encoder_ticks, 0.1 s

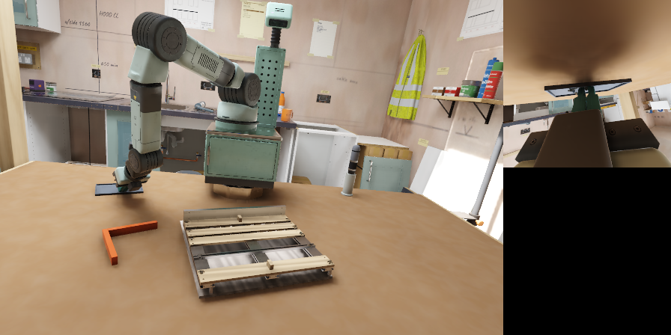R joints 35 68 -11 120 -88 39 9, 114 -393 781, -58 -51 -64, 66 -75 0, 6. Camera 1062 -43 1160, -96 8 -27, 5 99 11
2445,2817,1918,3419,1051,2487,2152,6

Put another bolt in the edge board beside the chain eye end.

2445,2802,1917,3428,1055,2486,2141,0
